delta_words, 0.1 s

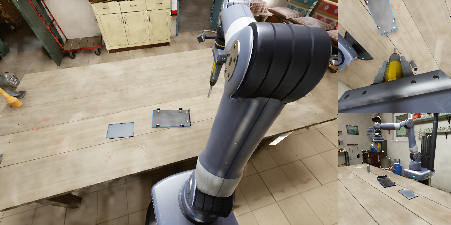R 195 370 507, -1 100 1, 8 -1 100, 31. Base. Camera 689, 0 78 62, 100 0 0

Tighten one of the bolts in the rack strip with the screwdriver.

R left 43 down 23 near 16 tipaway 0 close 31 B500500500
